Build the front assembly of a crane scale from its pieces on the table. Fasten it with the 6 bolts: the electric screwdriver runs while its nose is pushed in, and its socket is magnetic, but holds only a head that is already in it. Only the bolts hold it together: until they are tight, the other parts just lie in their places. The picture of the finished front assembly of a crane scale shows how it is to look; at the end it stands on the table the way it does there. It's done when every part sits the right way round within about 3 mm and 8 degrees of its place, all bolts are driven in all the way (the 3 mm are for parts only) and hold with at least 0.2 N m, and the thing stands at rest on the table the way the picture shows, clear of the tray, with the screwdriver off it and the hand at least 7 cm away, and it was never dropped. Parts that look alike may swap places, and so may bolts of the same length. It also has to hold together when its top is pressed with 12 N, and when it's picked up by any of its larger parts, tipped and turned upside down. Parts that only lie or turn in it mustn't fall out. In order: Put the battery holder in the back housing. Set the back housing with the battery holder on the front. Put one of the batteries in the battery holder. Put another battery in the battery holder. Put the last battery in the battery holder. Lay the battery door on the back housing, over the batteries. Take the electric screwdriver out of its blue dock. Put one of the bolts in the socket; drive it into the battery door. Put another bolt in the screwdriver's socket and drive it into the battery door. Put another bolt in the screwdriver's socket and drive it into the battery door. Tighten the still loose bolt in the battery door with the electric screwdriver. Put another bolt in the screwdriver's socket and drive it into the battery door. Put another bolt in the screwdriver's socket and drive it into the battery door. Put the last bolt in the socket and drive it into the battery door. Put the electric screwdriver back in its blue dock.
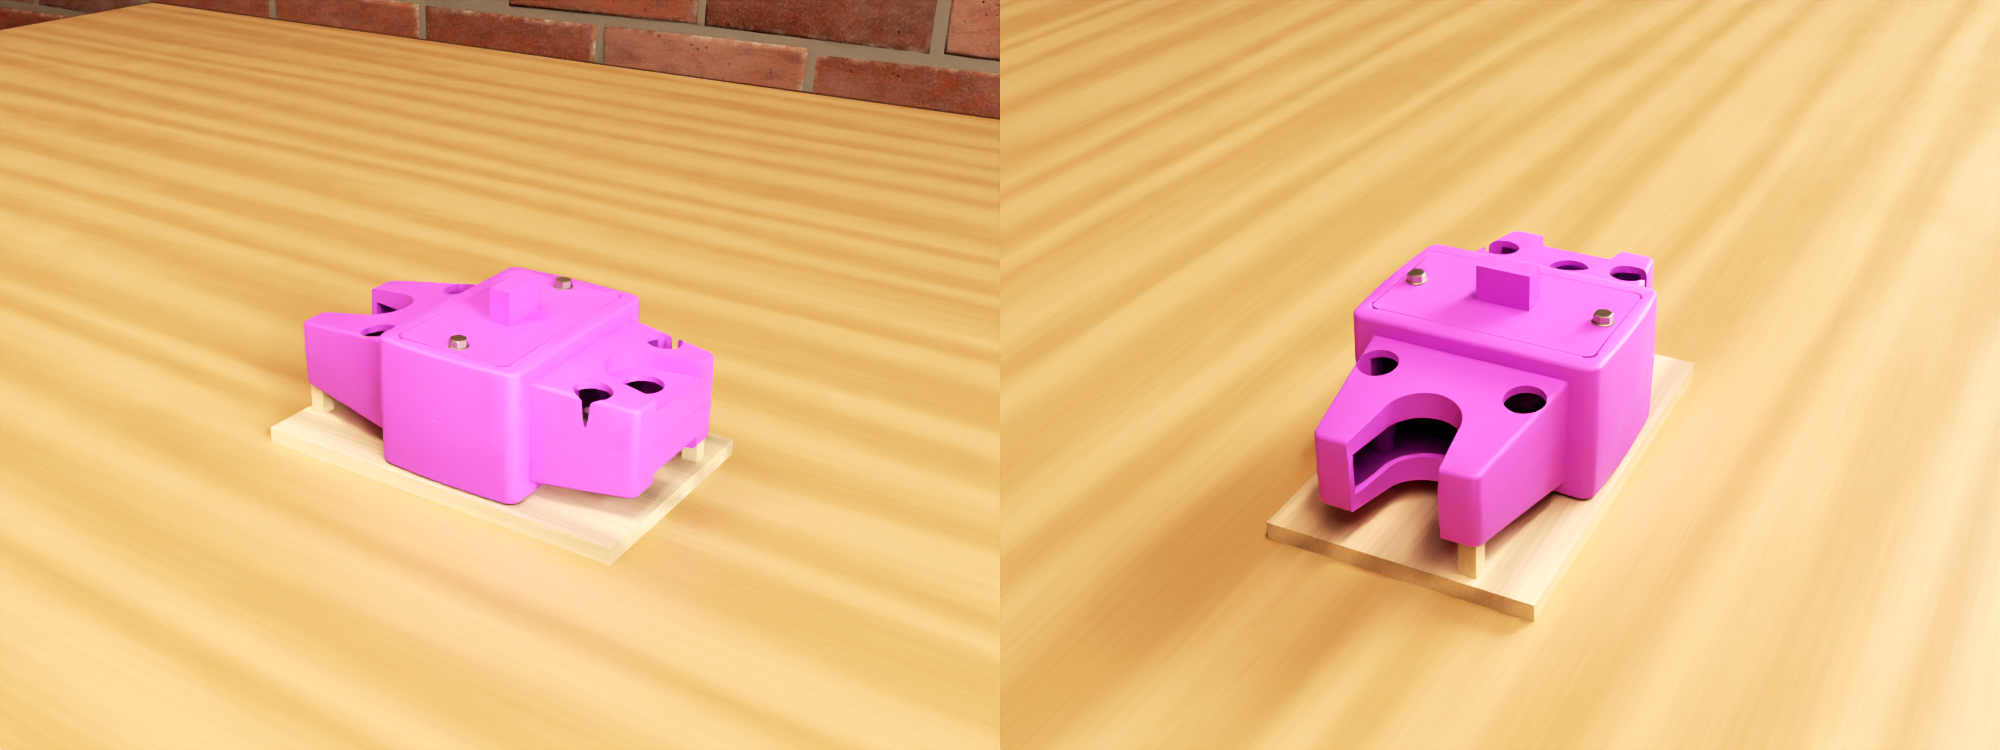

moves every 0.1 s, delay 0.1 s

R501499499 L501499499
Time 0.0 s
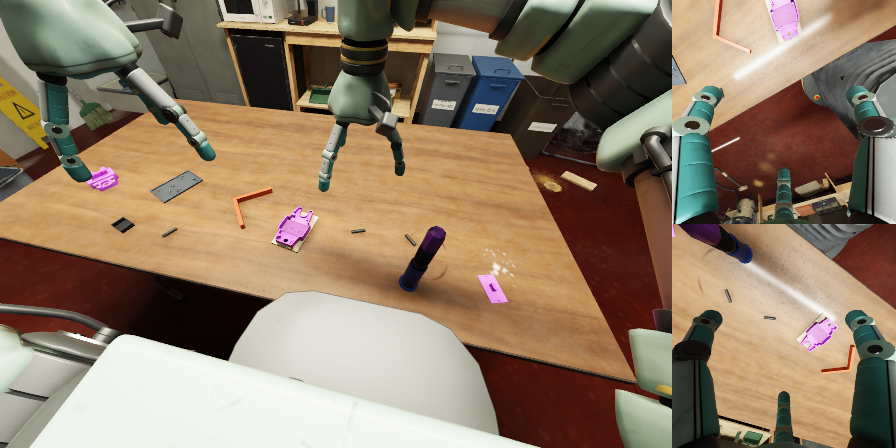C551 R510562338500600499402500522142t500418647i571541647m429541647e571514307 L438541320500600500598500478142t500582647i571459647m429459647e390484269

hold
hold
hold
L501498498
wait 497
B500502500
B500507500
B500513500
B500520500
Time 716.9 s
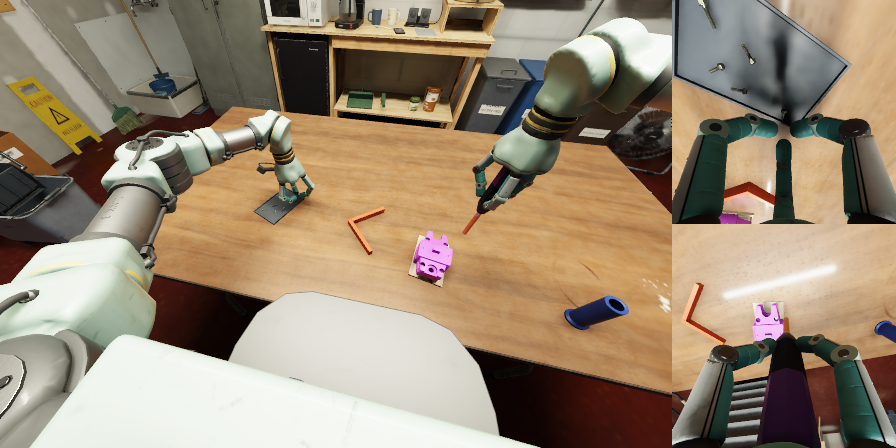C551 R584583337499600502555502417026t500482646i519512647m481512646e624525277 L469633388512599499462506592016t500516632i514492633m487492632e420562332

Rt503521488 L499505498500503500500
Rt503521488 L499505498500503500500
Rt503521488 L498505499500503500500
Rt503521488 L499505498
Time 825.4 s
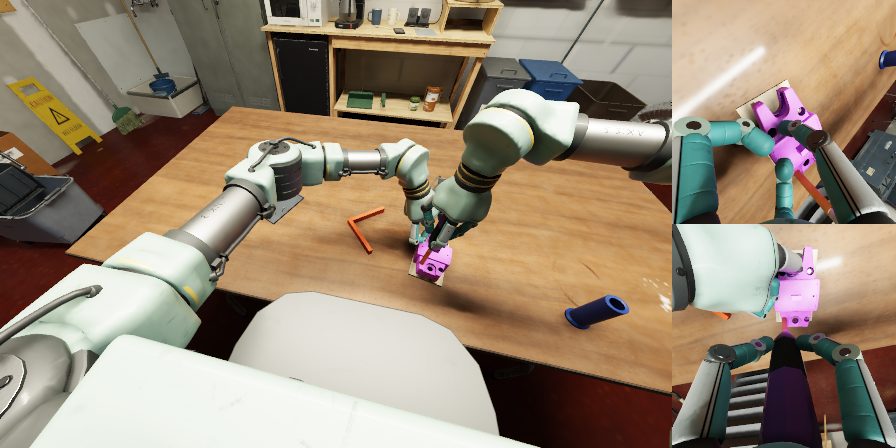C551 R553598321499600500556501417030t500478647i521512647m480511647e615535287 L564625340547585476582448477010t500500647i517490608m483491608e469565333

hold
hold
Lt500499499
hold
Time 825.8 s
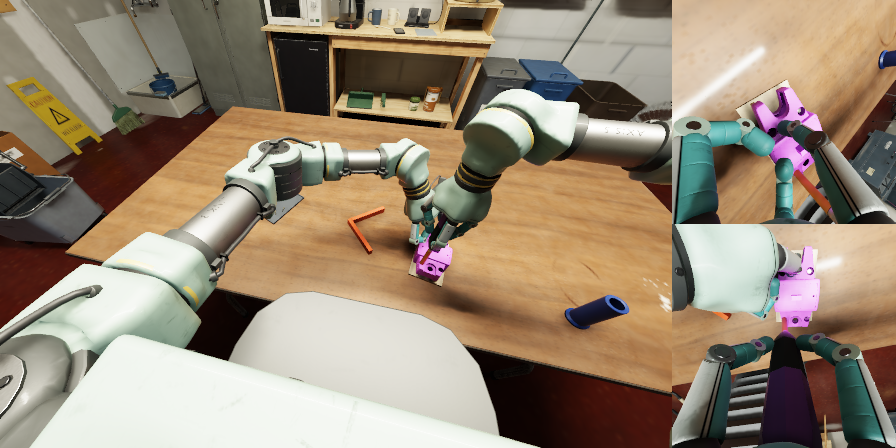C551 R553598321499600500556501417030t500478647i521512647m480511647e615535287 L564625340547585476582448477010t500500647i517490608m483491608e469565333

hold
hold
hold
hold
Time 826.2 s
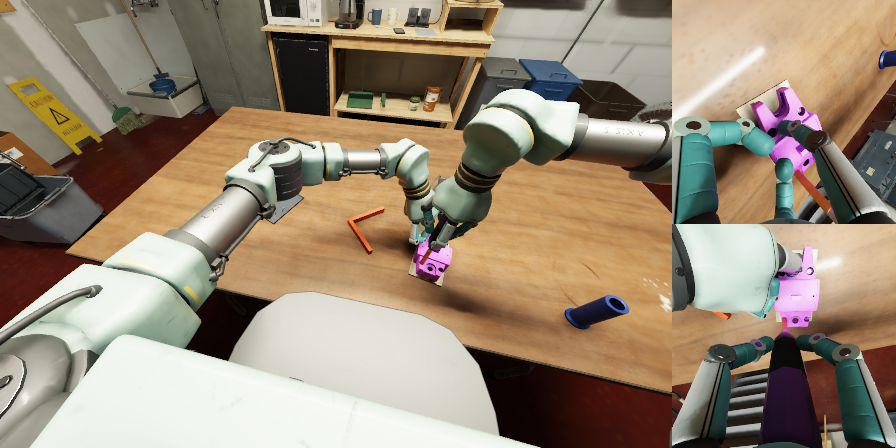C551 R553598321499600500556501417030t500478647i521512647m480511647e615535287 L564625340547585476582448477010t500500647i517490608m483491608e469565333

Rm502500500
hold
hold
hold
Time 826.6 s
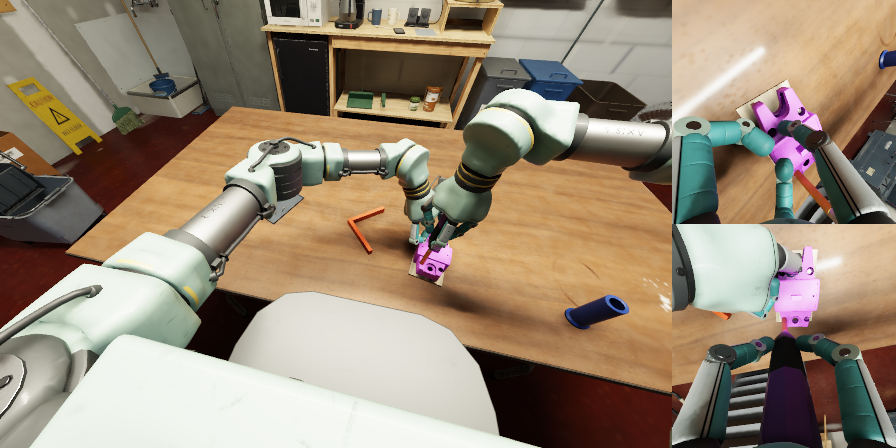C551 R553598321499600500555501417029t500479647i520512646m480511647e615535287 L564625340547585476582448477010t500500647i517490608m483491608e469565333

hold
hold
hold
hold
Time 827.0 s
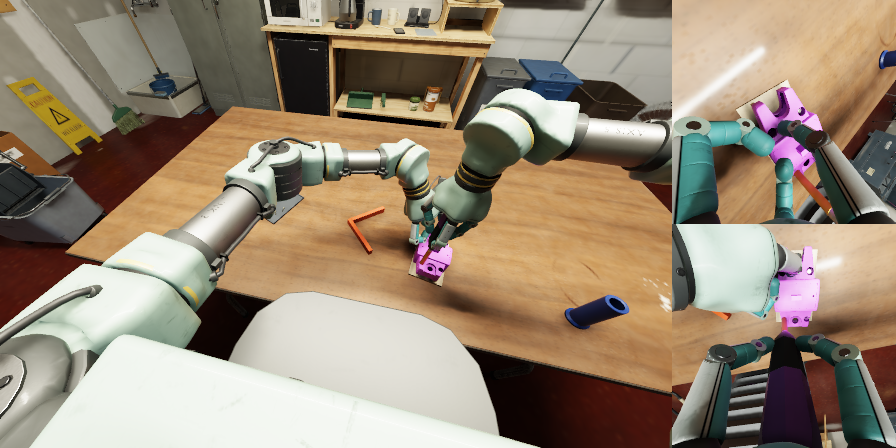C551 R553598321499600500555501417028t500479647i520511646m481511647e615535287 L564625340547585476582448477010t500500647i517490608m483491608e469565333

hold
hold
hold
hold
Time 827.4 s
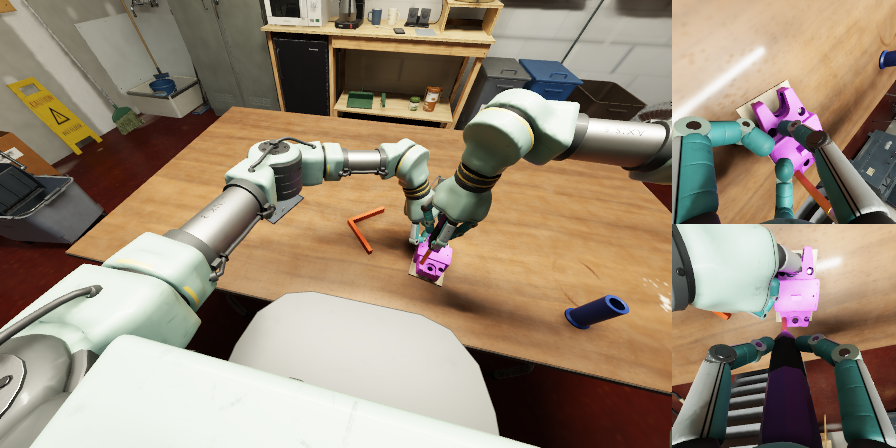C551 R553598321499600500555501417028t500479647i520511646m481511647e615535287 L564625340547585476582448477010t500500647i517490608m483491608e469565333

hold
hold
hold
hold
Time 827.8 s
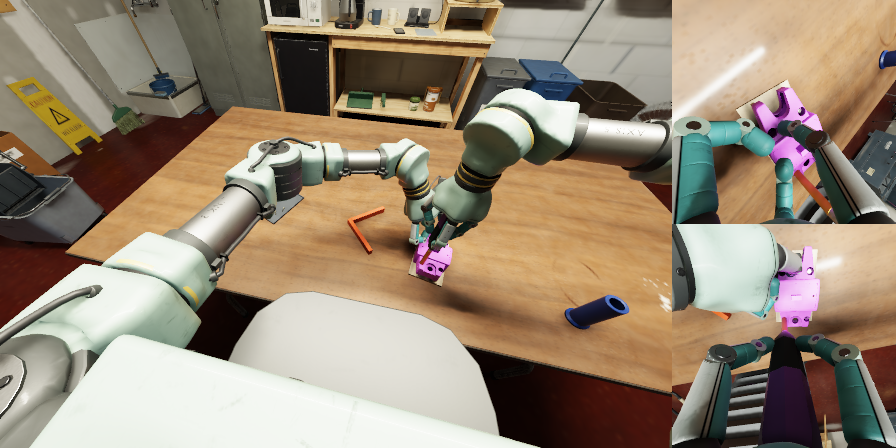C551 R553598321499600500555501417028t500479647i520511646m481511647e615535287 L564625340547585476582448477010t500500647i517490608m483491608e469565333

hold
hold
hold
hold
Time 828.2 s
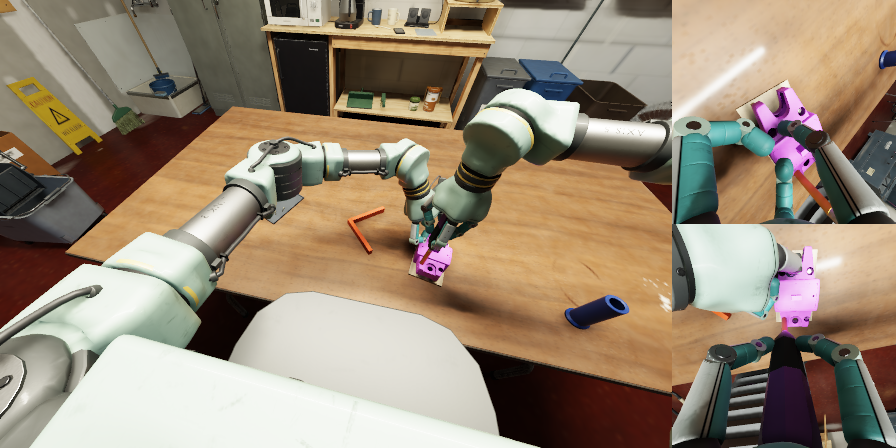C551 R553598321499600500555501417028t500479647i520511646m481511647e615535287 L564625340547585476582448477010t500500647i517490608m483491608e469565333

hold
hold
hold
hold
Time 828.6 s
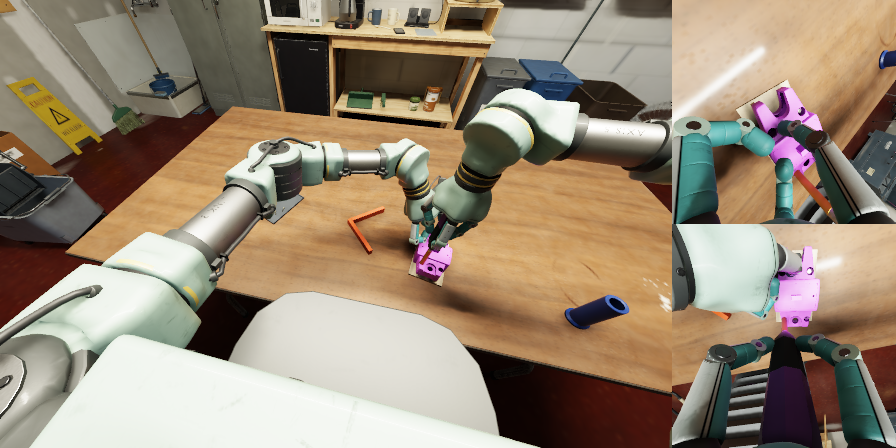C551 R553598321499600500555501417028t500479647i520511646m481511647e615535287 L564625340547585476582448477010t500500647i517490608m483491608e469565333

hold
hold
hold
hold
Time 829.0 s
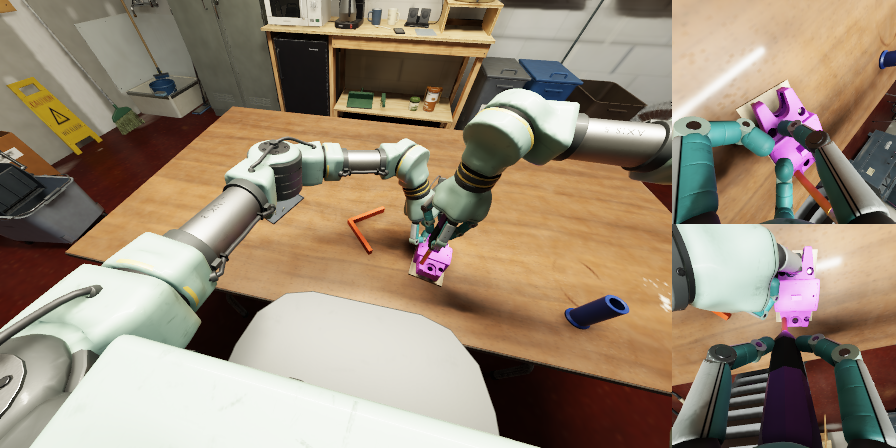C551 R553598321499600500555501417028t500479647i520511646m481511647e615535287 L564625340547585476582448477010t500500647i517490608m483491608e469565333

hold
hold
hold
hold
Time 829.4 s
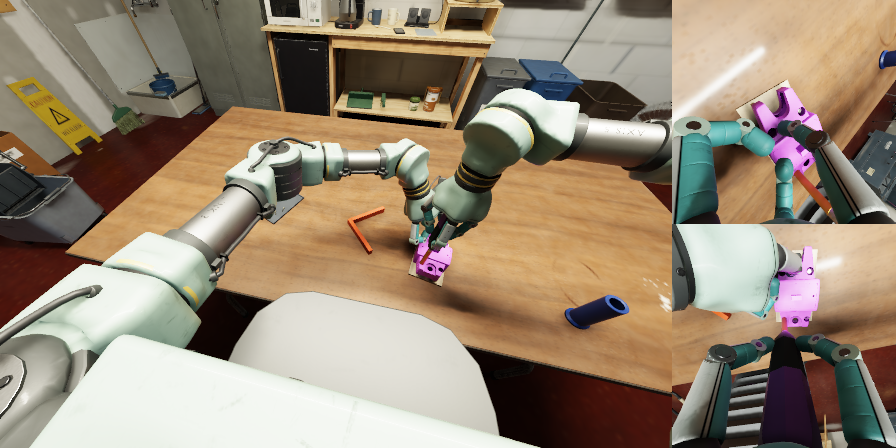C551 R553598321499600500555501417028t500479647i520511646m481511647e615535287 L564625340547585476582448477010t500500647i517490608m483491608e469565333

hold
hold
L498502499
L498503499
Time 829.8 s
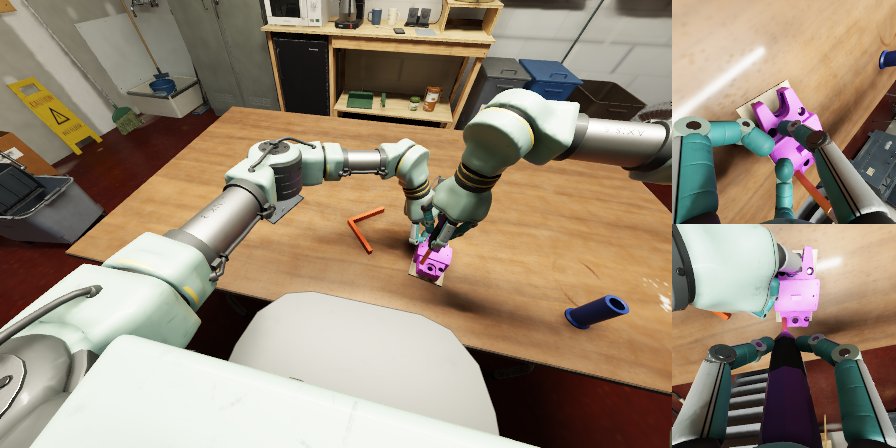C551 R553598321499600500555501417028t500479647i520511646m481511647e615535287 L564625340547585476582448477010t500500647i517490608m483491608e469565333

hold
hold
L499503499
hold
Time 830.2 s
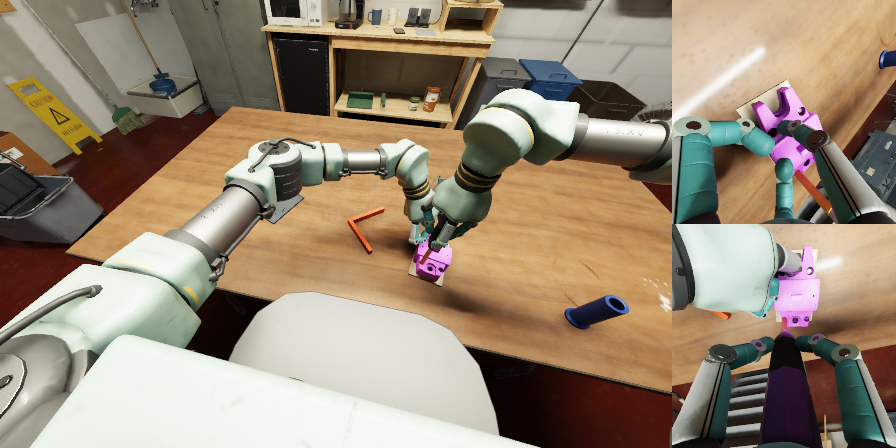C551 R553598321499600500555501417028t500479647i520511646m481511647e615535287 L564625340547585476582448477010t500500647i517490608m483491608e469565333

hold
Lt500498500
hold
hold
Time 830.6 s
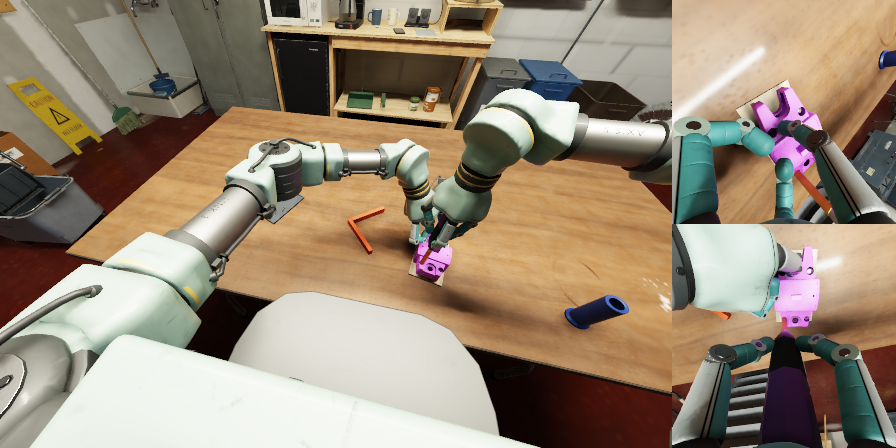C551 R553598321499600500555501417028t500479647i520511646m481511647e615535287 L564625340547585476582448477010t500500647i517490608m483491608e469565333

hold
hold
Lt500499499
hold
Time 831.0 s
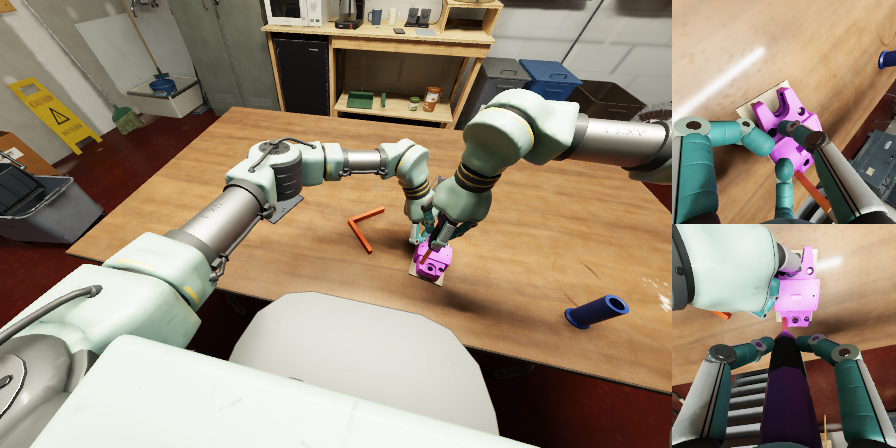C551 R553598321499600500555501417028t500479647i520511646m481511647e615535287 L564625340547585476582448477010t500500647i517490608m483491608e470565333

hold
hold
hold
hold
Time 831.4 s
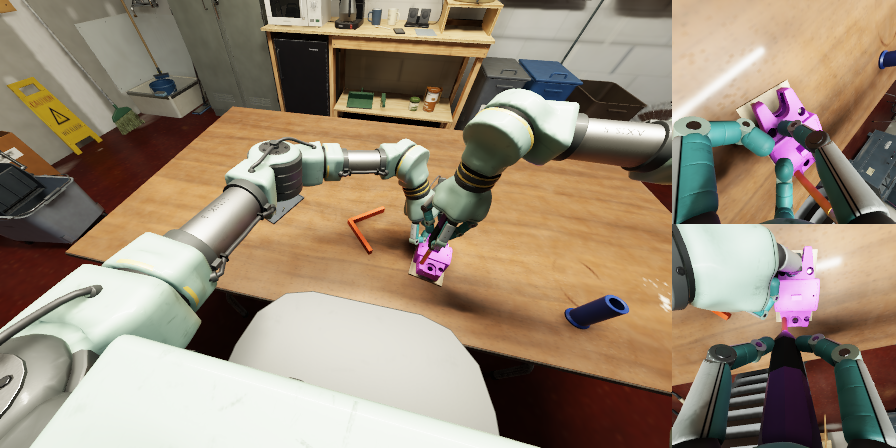C551 R553598321499600500555501417028t500479647i520511646m481511647e615535287 L564625340547585476582448477010t500500647i517490608m483491608e469565333

hold
hold
hold
hold
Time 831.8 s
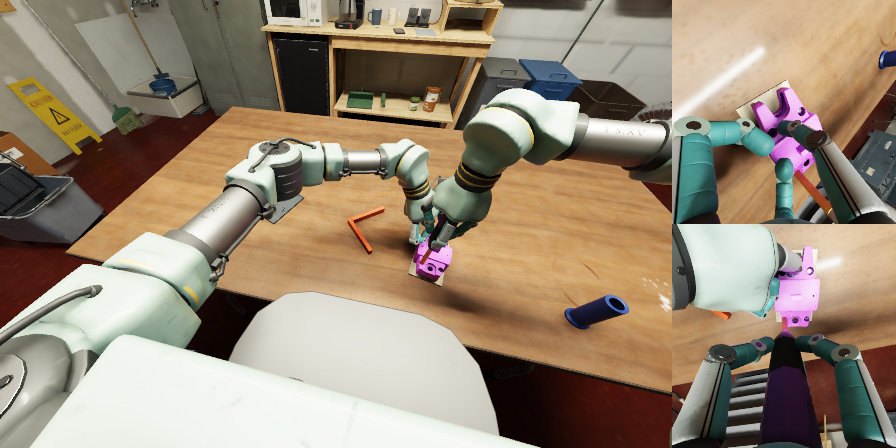C551 R553598321499600500556501417028t500479647i520511646m481511647e615535287 L564625340547585476582448477010t500500647i517490608m483491608e469565333

hold
hold
hold
hold
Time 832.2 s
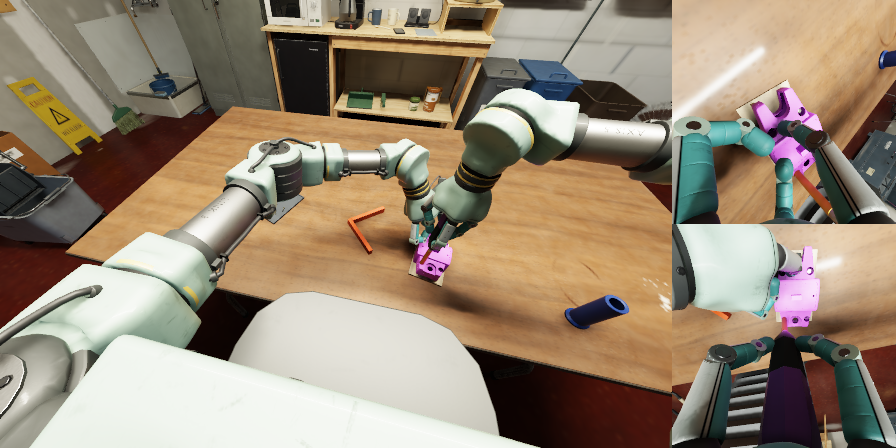C551 R553598321499600500555501417028t500479647i520511646m481511647e615535287 L564625340547585476582448477010t500500647i517490608m483491608e470565333

Lt500499500
hold
hold
hold
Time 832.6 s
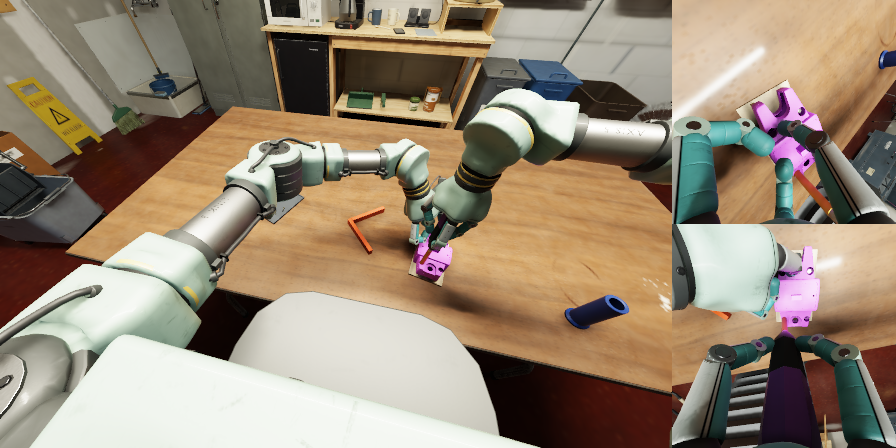C551 R553598321499600500555501417028t500479647i520511646m481511647e615535287 L564625340547585476582448477010t500500647i517490608m483491608e470565333

hold
hold
hold
hold
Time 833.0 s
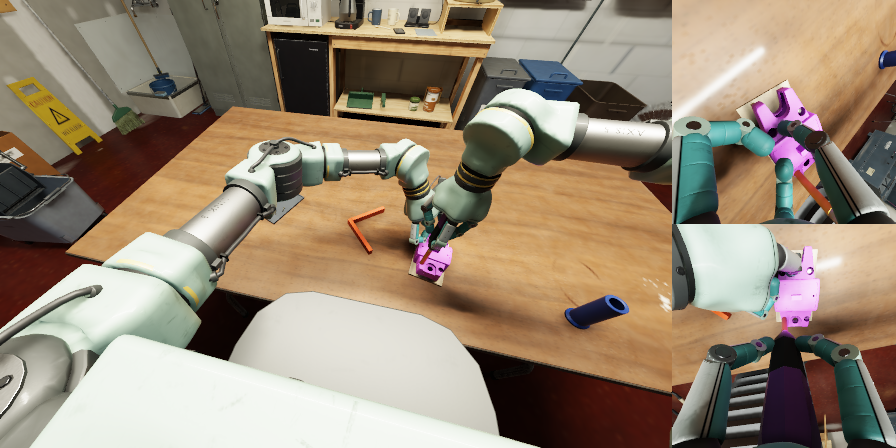C551 R553598321499600500555501417028t500479647i520511646m481511647e615535287 L564625340547585476582448477010t500500647i517490608m483491608e470565333

hold
hold
hold
hold
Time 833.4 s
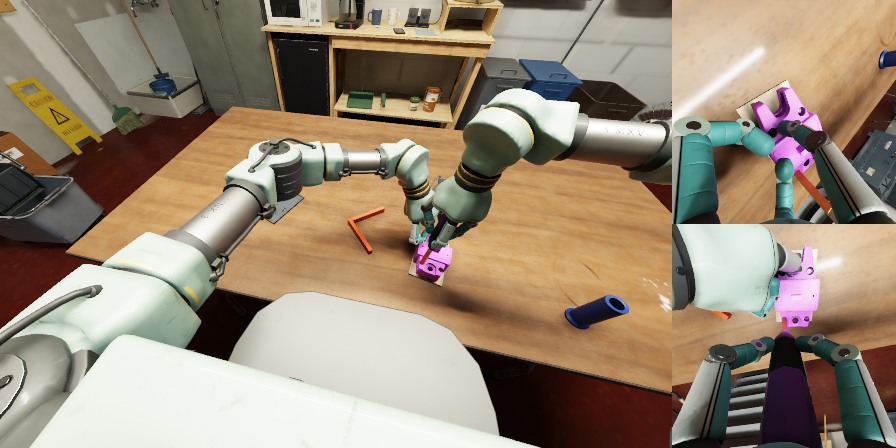C551 R553598321499600500555501417028t500479647i520511646m481511647e615535287 L564625340547585476582448477010t500500647i517490608m483491608e470565333

hold
hold
hold
hold
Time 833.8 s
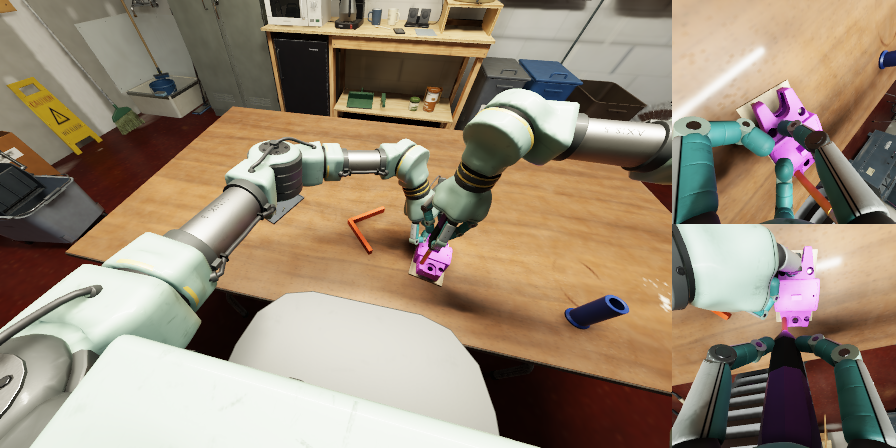C551 R553598321499600500555501417028t500479647i520511646m481511647e615535287 L564625340547585476582448477010t500500647i517490608m483491608e470565333

hold
hold
hold
hold
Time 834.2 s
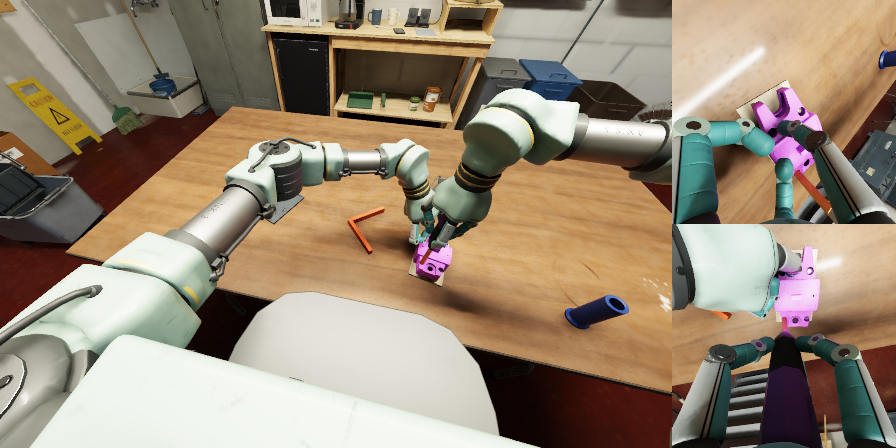C551 R553598321499600500555501417028t500479647i520511646m481511647e615535287 L564625340547585476582448477010t500500647i517490608m483491608e470565333

Rt500503499i496498499m504498498
Rt500506497i493496497m508496496 L499505498
Ri493496497
R499497499t500506498i493496497m507496497
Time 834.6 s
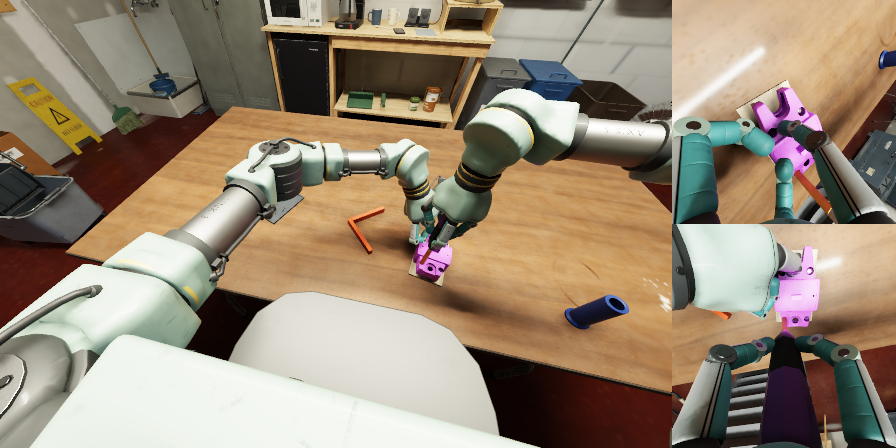C551 R553598321499600500555501417026t500480646i519511646m482510646e615535287 L564625340547585476582448477010t500500647i517490608m483491608e470565333

R499495499 Lt500500499
R499492500
R498491500i493496497 L498505498
R498489499t500504498 Lt500499500
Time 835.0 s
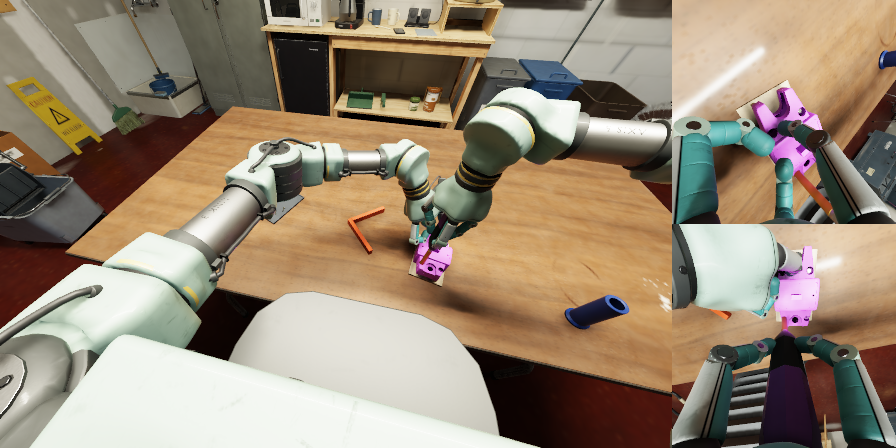C551 R553597321499600500556501417023t500482646i518510646m483509646e615535287 L564625340547585476582448477010t500500646i517490608m483491608e470565333

R498490498m505498498
hold
R499495499 Lt500498500
Rm506498498
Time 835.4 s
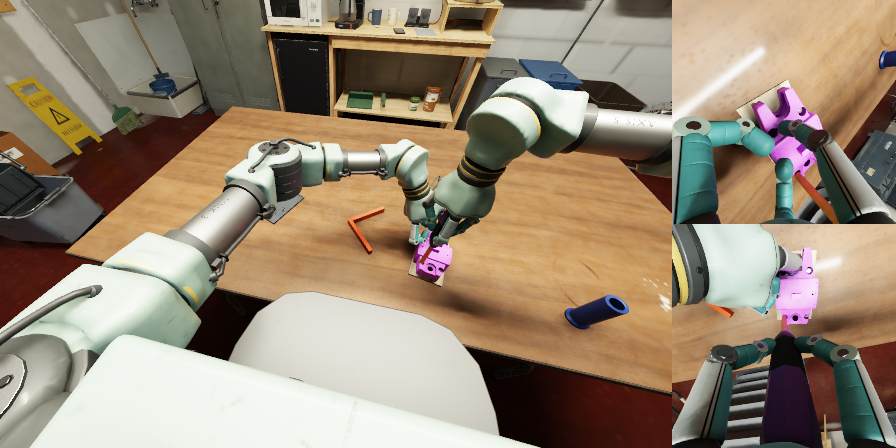C551 R552595321499600500556501417023t500482646i518510646m483509646e614533287 L564625340547585476582448477010t500501646i517490608m483491608e469565333

Lt500498500
hold
hold
hold
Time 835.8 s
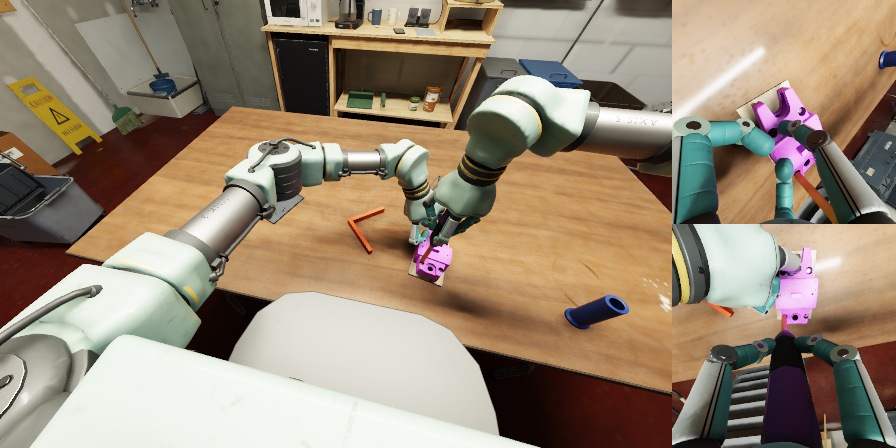C551 R552594321499600500555501417023t500482646i518510646m483510646e614533287 L564625340547585476582448477010t500500647i517490608m483491608e469565333

Lt500498500
hold
Ri492495497
hold
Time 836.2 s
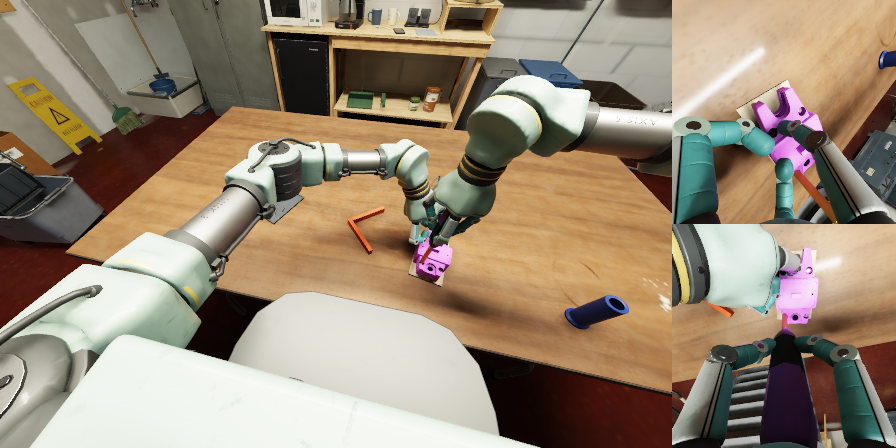C551 R552594321499600500556501417023t500482646i519511646m483509646e614533287 L564625340547585476582448477010t500500647i517490608m483491608e469565333

hold
hold
hold
Lt500499499
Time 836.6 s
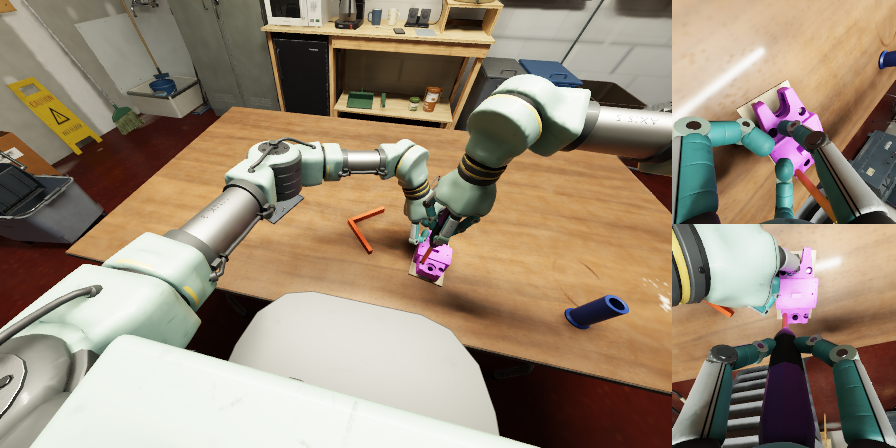C551 R556593321499600500555501417022t500482645i518510646m484509646e618532287 L568624340547585476582448476010t500500647i517490608m483491608e473564334

Rm506499498
hold
hold
hold
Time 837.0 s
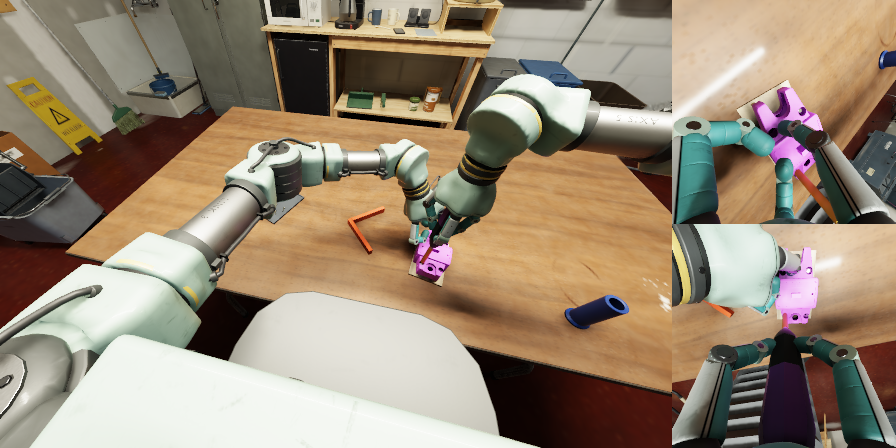C551 R552594321499600500555501417022t500482645i518510646m484509646e614533287 L564625340547585476582448477010t500500647i517490608m483491608e469565333

hold
hold
hold
Ri492496496
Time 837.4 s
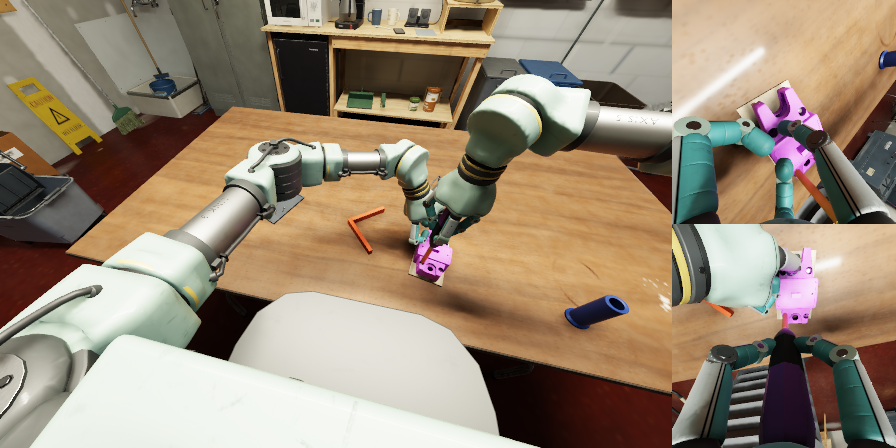C551 R552594321499600500555501417022t500482645i518510646m484509646e614533287 L564625340547585476582448477010t500500647i517490608m483491608e469565333

Rt500503499
hold
hold
hold
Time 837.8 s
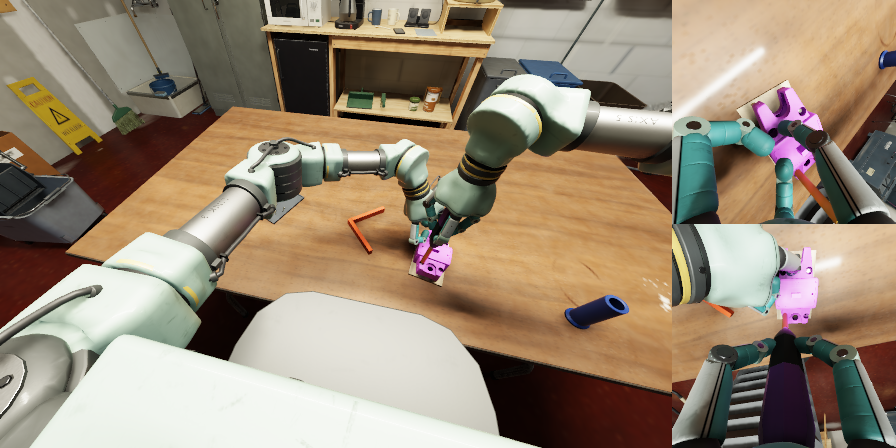C551 R552594321499600500555501417022t500482646i518510646m484509646e614533287 L564625340547585476582448477010t500500647i517490608m483491608e469565333

Lt500498500
hold
hold
Lt500498499
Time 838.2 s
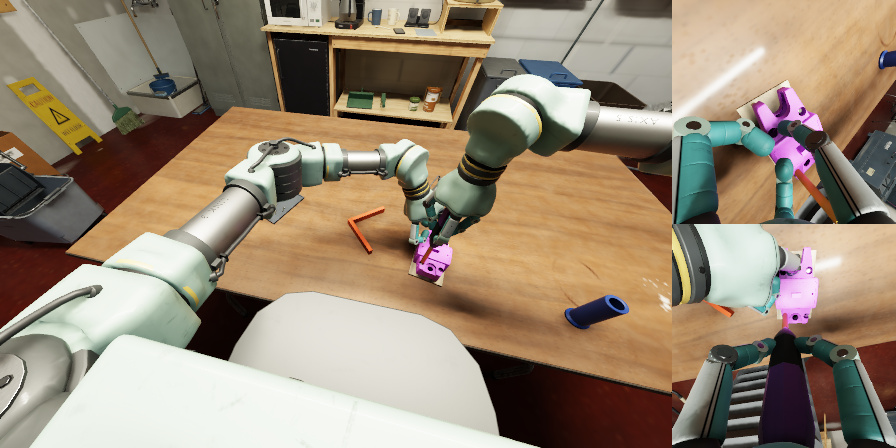C551 R552594321499600500555501417022t500482646i518510646m484509646e614533287 L564625340547585477582448477010t500500647i517490608m483491608e469565333

hold
hold
hold
hold
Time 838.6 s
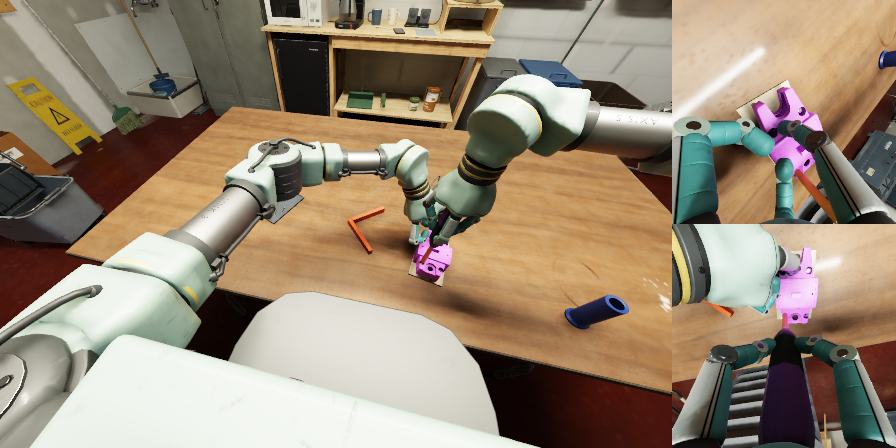C551 R552594321499600500555501417022t500482646i518510646m484509646e614533287 L564625340547585476582448477010t500500647i517490608m483491608e469565333

hold
hold
hold
hold
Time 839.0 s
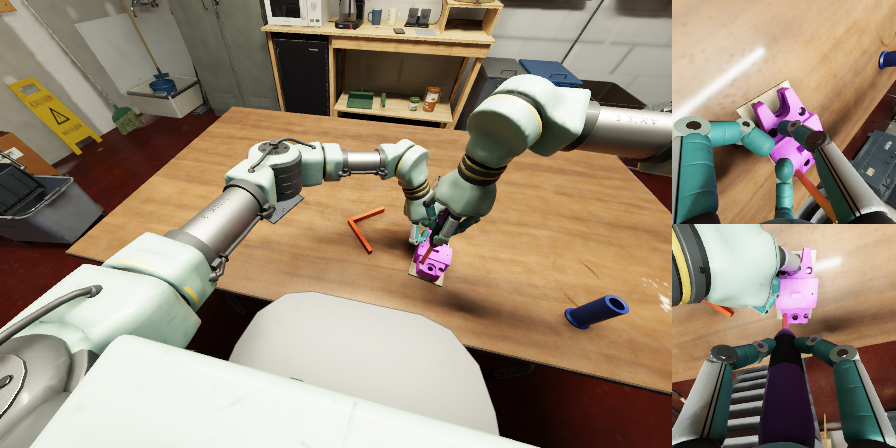C551 R552594321499600500555501417022t500482646i518510646m484509646e614533287 L564625340547585476582448477010t500500647i517490608m483491608e469565333

hold
Rt500505498i494496498m506497497
Lt500499499
hold
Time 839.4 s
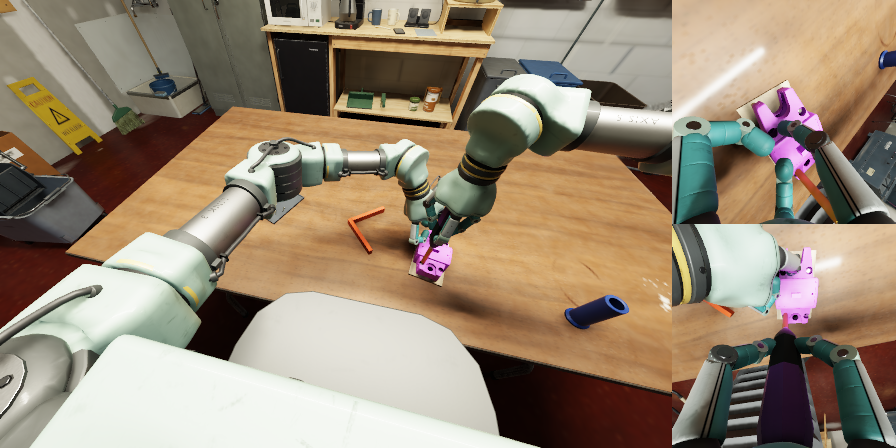C551 R552594321499600500555501417022t500482646i518510645m484509646e614533287 L564625340547585477582448477010t500500647i517490608m483491608e469565333

hold
hold
Ri493496497
Lt500498500
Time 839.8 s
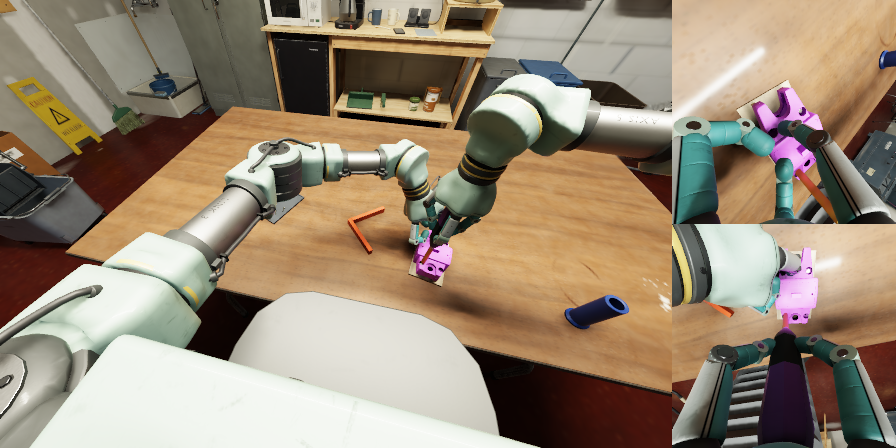C551 R552594321499600500555501417022t500482645i518510646m484509645e614533287 L564625340547585477582448477010t500500646i517490608m483491608e469565333

hold
hold
hold
L499505498
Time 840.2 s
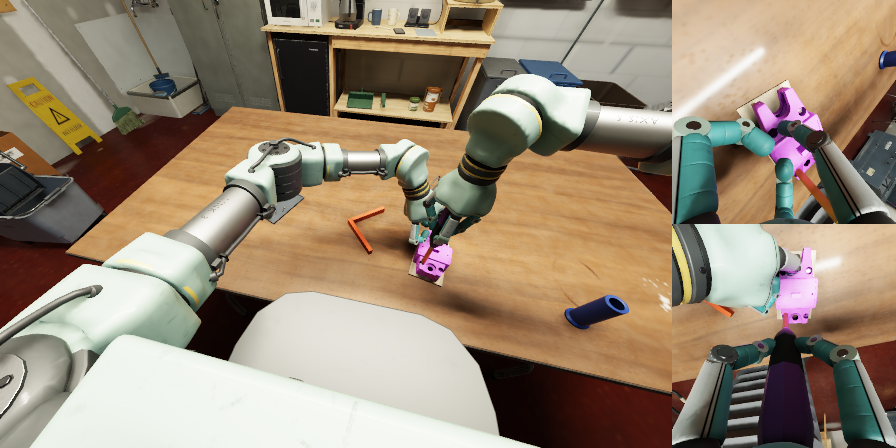C551 R552594321499600500555501417022t500482645i518510646m484509645e614533287 L564625340547585477582448477010t500500647i517490608m483491608e469565333

hold
Rm506498498
hold
hold
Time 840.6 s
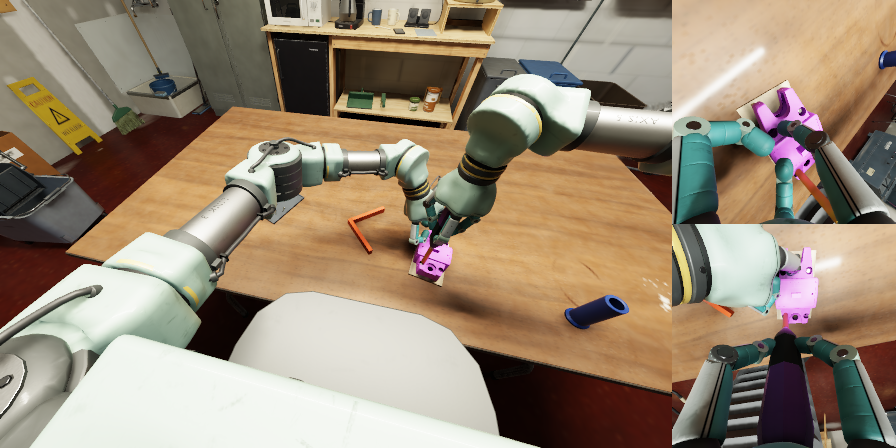C551 R556593321499600500555501417022t500482646i518511646m484509646e618532287 L568624340547585476582448476010t500500647i517490608m483491608e474564334

Ri493495497
hold
Rm506499498 Lt500499500
hold
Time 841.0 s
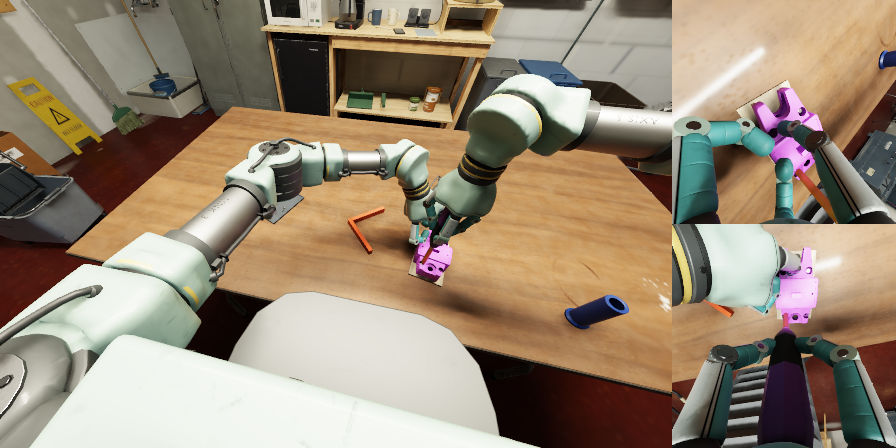C551 R556593321499600500555501417022t500482645i518511646m484509646e618532287 L568624340547585476582448476010t500500647i517490608m483491608e474564334

hold
hold
hold
hold
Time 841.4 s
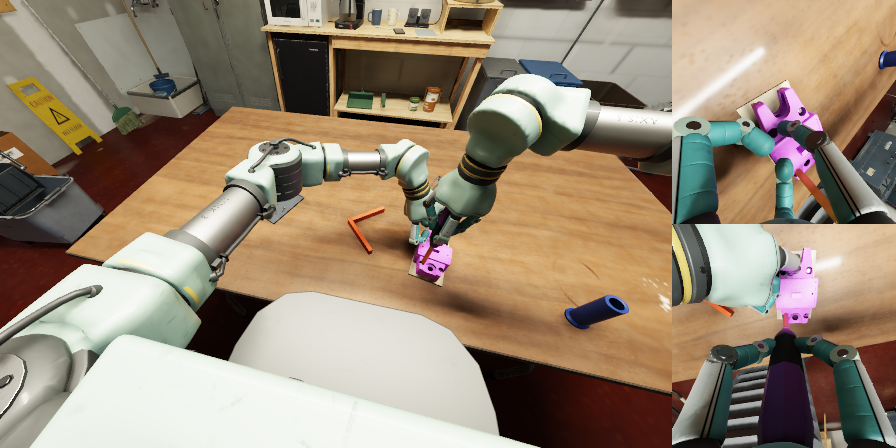C551 R556593321499600500555501417022t500482645i518511646m484509646e618532287 L568624340547585476582448476010t500500647i517490608m483491608e474564334

hold
Ri493496497m506497497
hold
hold
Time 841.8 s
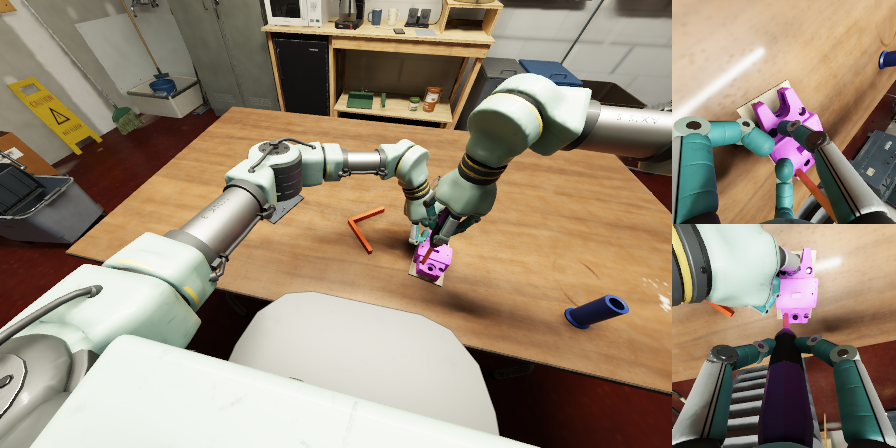C551 R556593321499600500555501417022t500482645i518511646m484509646e618531287 L568624340547585476582448476010t500500647i517490608m483491608e474564334

hold
Lt500500499
hold
hold
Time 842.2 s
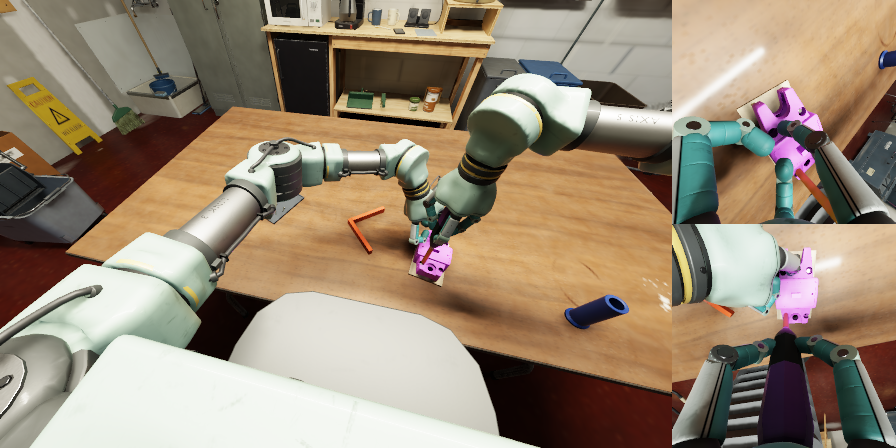C551 R557593321499600500555501417022t500482645i518511646m484509645e618531287 L568624340547585476582448476010t500500647i517490608m483491608e474564334

Lt500499500
hold
Lt500499501
hold
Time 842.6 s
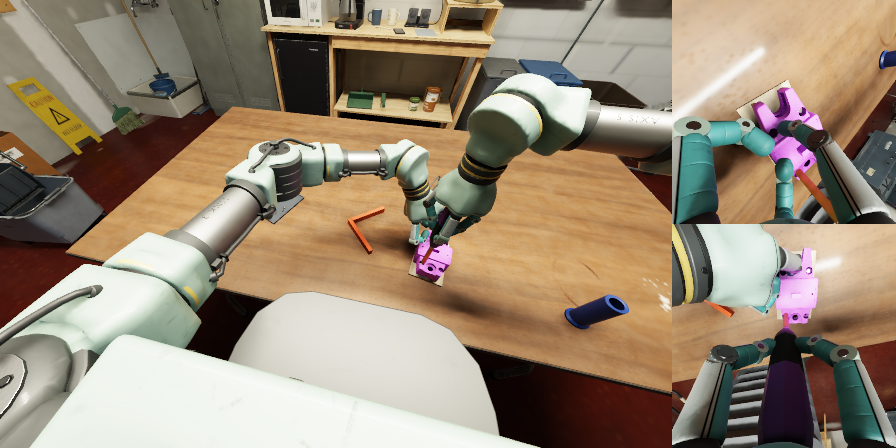C551 R552594321499600500555501417022t500482645i518511646m484509645e614533287 L564625340547585477582448477010t500500646i517490608m483491608e470565333

hold
hold
hold
Rm505498498
